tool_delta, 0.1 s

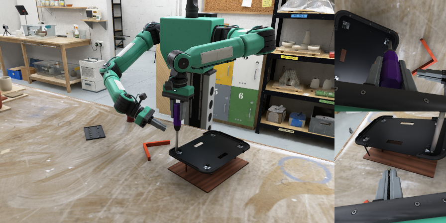R -13 522 1080, 86 45 -24, -27 0 -96, 2. L 42 406 948, 0 100 -1, -83 0 56, 29. Base. Camera 650, 0 38 92, 100 -1 0

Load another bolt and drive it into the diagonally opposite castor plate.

R500500500500500500502 L501500503500500500490 B500500500
